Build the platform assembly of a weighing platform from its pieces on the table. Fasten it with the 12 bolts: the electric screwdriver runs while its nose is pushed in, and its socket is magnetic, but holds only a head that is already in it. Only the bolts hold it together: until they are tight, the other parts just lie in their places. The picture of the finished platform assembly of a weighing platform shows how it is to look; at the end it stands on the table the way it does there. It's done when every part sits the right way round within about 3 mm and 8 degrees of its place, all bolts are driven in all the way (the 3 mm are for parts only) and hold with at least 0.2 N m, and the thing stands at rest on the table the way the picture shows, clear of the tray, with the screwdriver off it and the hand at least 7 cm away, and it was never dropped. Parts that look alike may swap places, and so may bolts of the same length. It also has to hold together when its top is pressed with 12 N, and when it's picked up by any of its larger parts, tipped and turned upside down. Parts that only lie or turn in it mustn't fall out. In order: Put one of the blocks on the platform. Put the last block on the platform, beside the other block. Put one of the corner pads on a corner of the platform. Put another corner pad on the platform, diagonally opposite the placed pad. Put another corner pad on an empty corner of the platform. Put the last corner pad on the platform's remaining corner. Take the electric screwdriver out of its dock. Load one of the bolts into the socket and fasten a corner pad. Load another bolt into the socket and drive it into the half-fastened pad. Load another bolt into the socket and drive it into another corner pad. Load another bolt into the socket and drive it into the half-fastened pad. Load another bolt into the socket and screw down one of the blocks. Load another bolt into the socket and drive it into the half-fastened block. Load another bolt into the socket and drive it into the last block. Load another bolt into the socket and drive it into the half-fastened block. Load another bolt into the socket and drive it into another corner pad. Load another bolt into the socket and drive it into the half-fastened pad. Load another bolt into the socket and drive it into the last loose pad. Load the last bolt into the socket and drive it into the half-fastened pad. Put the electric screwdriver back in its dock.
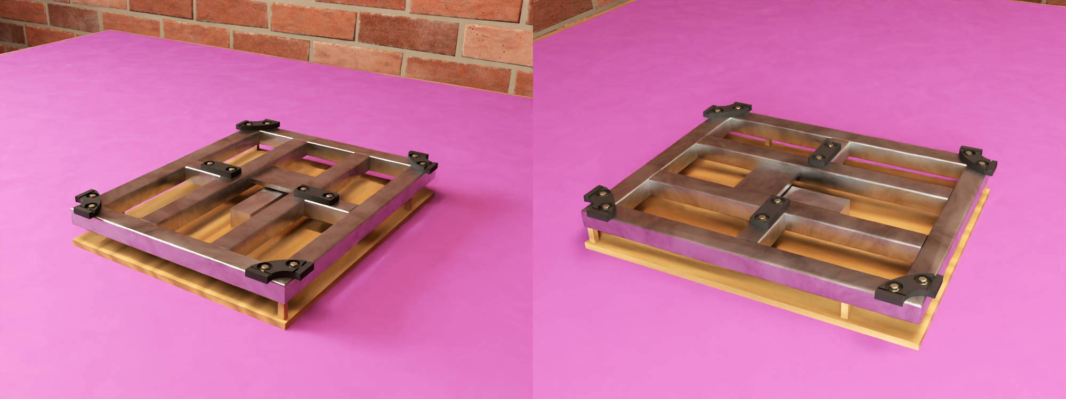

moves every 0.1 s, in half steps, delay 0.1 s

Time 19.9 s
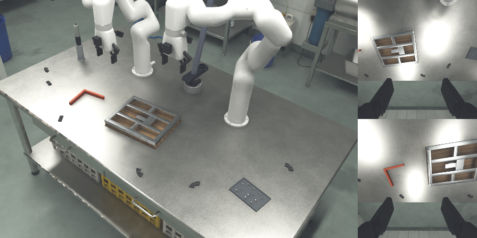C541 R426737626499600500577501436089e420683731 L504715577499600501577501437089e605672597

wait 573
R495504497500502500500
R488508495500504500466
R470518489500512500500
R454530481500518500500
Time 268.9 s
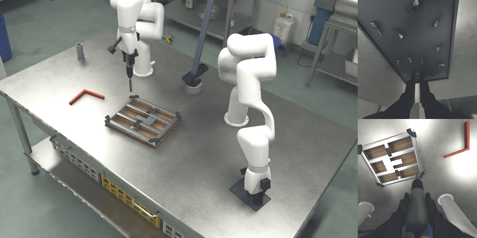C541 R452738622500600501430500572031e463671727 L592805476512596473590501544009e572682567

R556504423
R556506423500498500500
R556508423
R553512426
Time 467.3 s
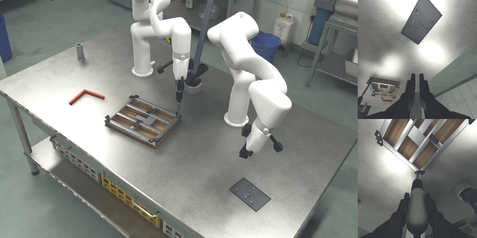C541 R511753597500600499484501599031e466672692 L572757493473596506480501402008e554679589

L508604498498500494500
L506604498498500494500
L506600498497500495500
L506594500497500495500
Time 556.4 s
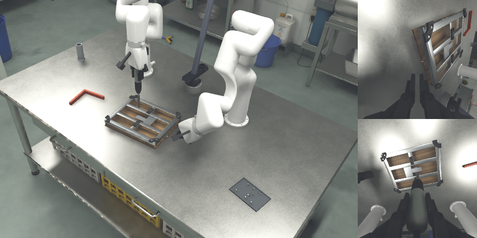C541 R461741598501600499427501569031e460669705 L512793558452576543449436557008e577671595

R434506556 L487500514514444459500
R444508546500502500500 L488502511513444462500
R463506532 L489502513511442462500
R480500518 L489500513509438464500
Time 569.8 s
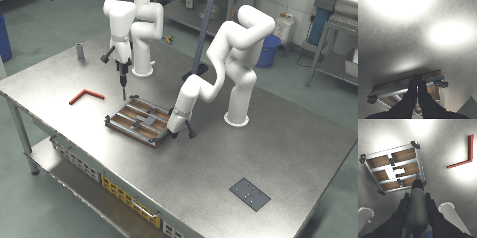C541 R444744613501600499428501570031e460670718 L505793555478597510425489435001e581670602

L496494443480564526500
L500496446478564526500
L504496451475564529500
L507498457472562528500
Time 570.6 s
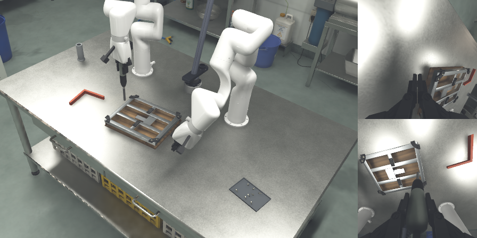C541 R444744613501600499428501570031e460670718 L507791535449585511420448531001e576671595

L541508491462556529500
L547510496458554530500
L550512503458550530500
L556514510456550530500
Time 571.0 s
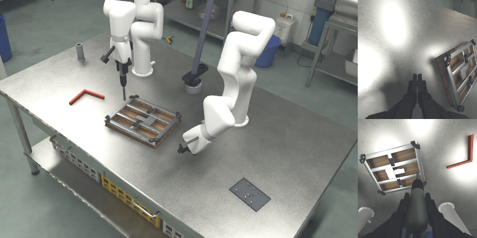C541 R444744613501600499428501570031e460670718 L515793533436576511454451574001e578671593

L558516516454550529500
L562516515452546529500
L560518515453542527500
L552518517459536525500e486510469
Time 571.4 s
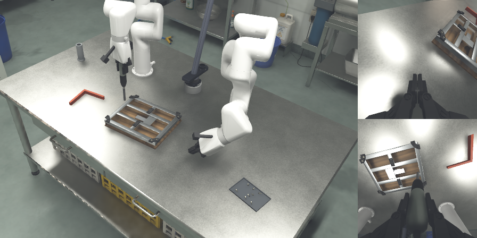C541 R444744613501600499428501570031e460670718 L528796536425565511493476597001e579671590

L533520514472524518500
L521524509482514509500
L507522502
L502520499498502501500
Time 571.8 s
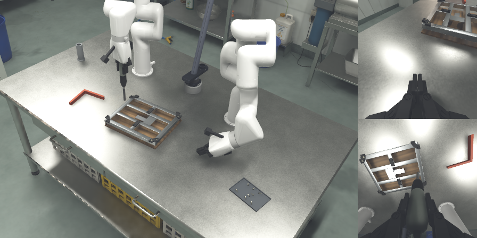C541 R444744613501600499428501570031e460670718 L537801539419557512514500599001e576674583

L502516501
L502510499
L500504500
L500502500
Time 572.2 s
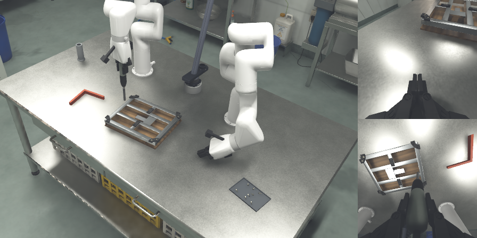C541 R444744613501600499428501570031e460670718 L537804539419557512515501599001e573676580

hold
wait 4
L498500501500502500514
L498500501500500500503
L500500500
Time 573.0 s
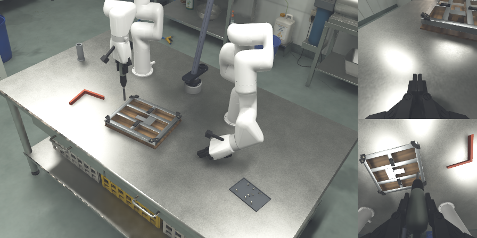C541 R444744613501600500428501570031e460670718 L537804539419557512515501599001e573676579

hold
hold
L500500500
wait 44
L500498500
L500494500
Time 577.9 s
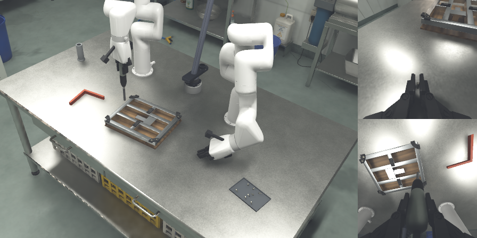C541 R444744613501600499428501570031e460670718 L537804539419557512515501599008e573676579

L500488500
L502480499499500496500
L504478499498502484500
L508480500494502469500
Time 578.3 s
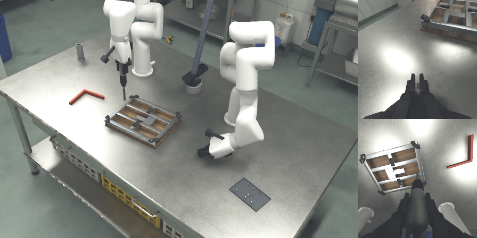C541 R444744613501600500428501570031e460670718 L537802539419558512515501599008e575674583

L513488501492502454500
L518494497489502443500
L519496495487502435500
L519498493485502436500
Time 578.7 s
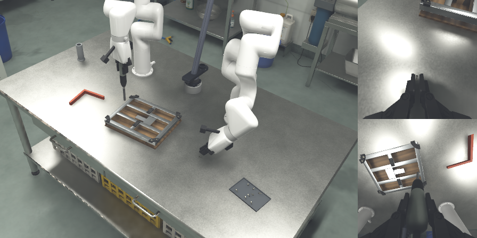C541 R444744613501600500428501570031e460670718 L540799539442581510517500599008e587670598

L515498494485504436500
L515502496486502438500
L517504495486502439500
L518504497489502443500
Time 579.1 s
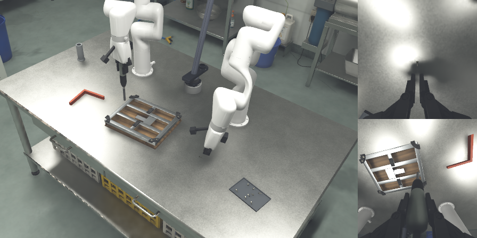C541 R444744613501600500428501570031e460670718 L544799538485599501519502598008e588669604

L515502496492502454500
L510500497494502470500
L504500499498500484500
L502500499500500494500
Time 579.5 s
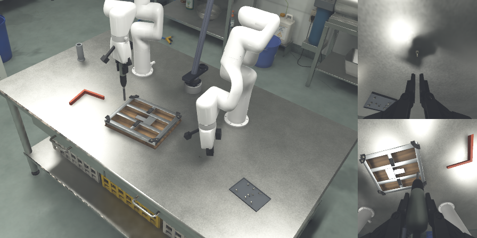C541 R444744613501600500428501570031e460670718 L547799538517598495521502598008e583669602

hold
L500500500
hold
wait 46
L496502501
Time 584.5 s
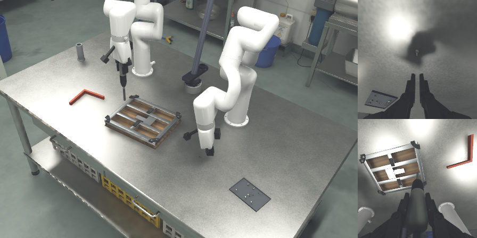C541 R444744613501600499428501570031e460670718 L547799538520598495521501598008e583670601

L490504503
L478510504
L468518504
L469520506
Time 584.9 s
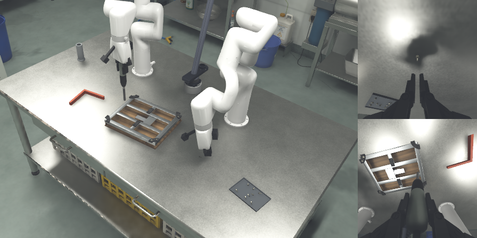C541 R444744613501600499428501570031e460670718 L544801538520598495521501598008e581670600

L479520506500498500500
L488518501
L496514501
L498510501
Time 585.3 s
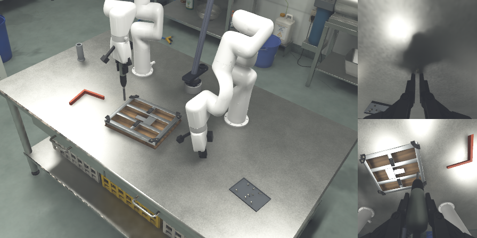C541 R444744613501600499428501570031e460670718 L540805539520598495520501598008e577671595

L500508500
L500506500
L502504501
hold
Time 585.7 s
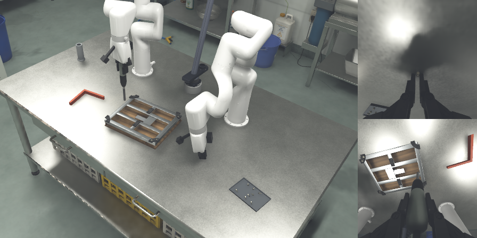C541 R444744613501600499428501570031e460670718 L539806539520598495520501598008e575671593

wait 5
L502504501
L502506501
L502508499
L502508499500500500492
hold
hold
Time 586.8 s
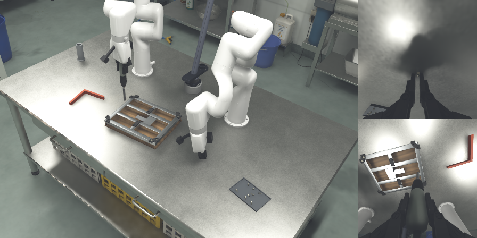C541 R444744613501600499428501570031e460670718 L539806539519598495520501598008e576671593

hold
L499500498
L499500498500500500500
hold
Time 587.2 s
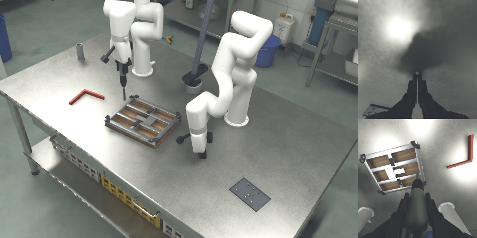C541 R444744613501600499428501570031e460670718 L539807539519598495520501598002e576671593

hold
hold
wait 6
L501496502
L501490502
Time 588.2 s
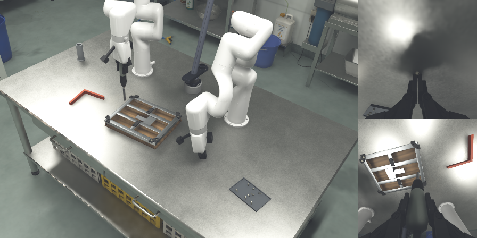C541 R444744613501600499428501570031e460670718 L539807539519598495520501598002e576671593

L499482502502502501500
L493476504506504507500
L482472511515508517500
L474474521526514528500
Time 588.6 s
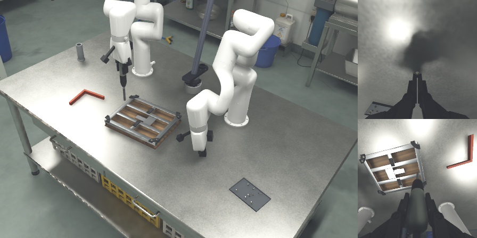C541 R444744613501600500428501570031e460670718 L539803539517599497521500598002e578670596

L465478526535518538500
L458482530539520546500
L451486533538522552500
L449490534537522556500
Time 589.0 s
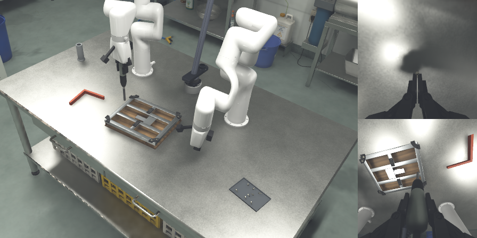C541 R444744613501600499428501570031e460670718 L532798545492598519536485592002e581670599

L450494532534520559500
L452498529532518560500
L454504529531516562500
L454506529529514563500
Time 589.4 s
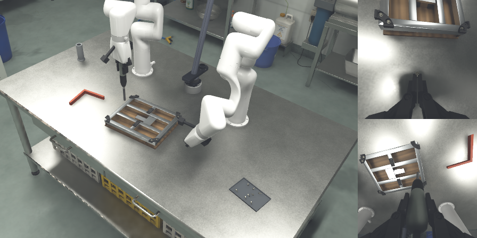C541 R444744613501600499428501570031e460670718 L521796552459579545557483581002e576672590

L461506525523510558500
L469506523519506551500
L479506514513502534500
L489504507507502519500
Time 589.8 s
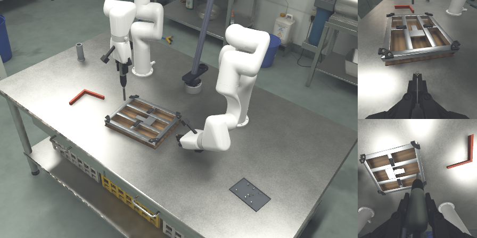C541 R444744613501600499428501570031e460670718 L513798557437548561568497573002e569679574

L497502503
hold
hold
hold
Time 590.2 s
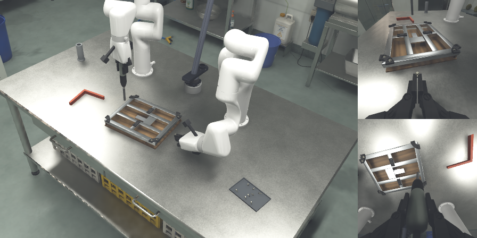C541 R444744613501600499428501570031e460670718 L511798558434541563569500573002e568681570

L500500500
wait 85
R505498497 L500500500501500502500
R514496490 L500498500503500503500
R529492478 L501496502505500505500
R546486463 L499492502508500506500
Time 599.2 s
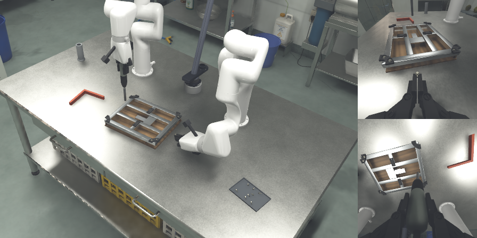C541 R445743612501600499428501570031e460670718 L511798558433539563569500573002e568682570

R562484453 L499490502511500510500
R570484444 L498488501512500513500
R570486444 L498488501512500513500
R574488443 L498488501511500512500
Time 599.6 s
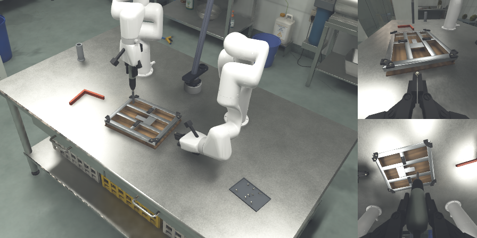C541 R458741602500600500428501570031e460669709 L511796559431530566569500573002e568684566

R576488441 L498492501508500508500
R569490441 L498496501505500505500
R573492440 L500498500
R577498445
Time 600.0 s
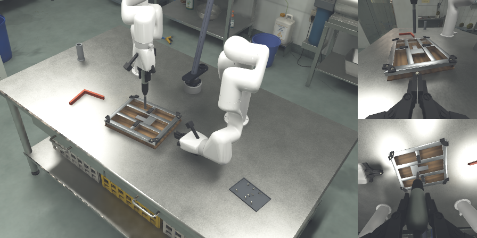C541 R473738590501600500428501570031e460671696 L510794559429522567569500573002e568686563

R575500445
R572502444
R574504443
R572506444
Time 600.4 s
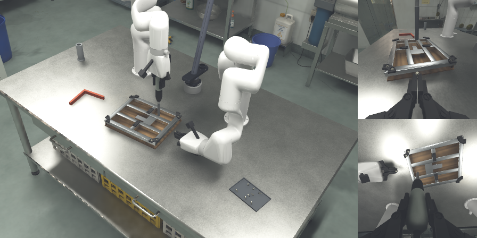C541 R490739577501600500428501570031e462676681 L510794559429521567569500573002e568686563

R566504445
R563504448
R551500458
R531500475
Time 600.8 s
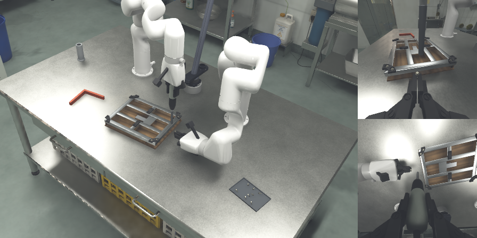C541 R505740566501600500428501570031e468686665 L510794559429521567569500573002e568686563

R513498486
hold
hold
hold
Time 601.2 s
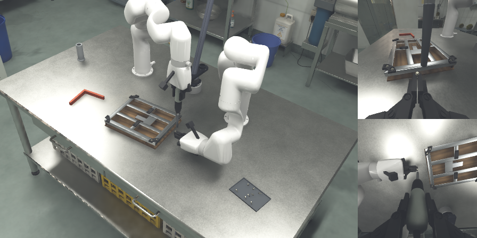C541 R509741562501600500428501570031e471691660 L510794559429521567569500573002e568686563

hold
R500498500
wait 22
R499498498500496500500
R499500496500488500500
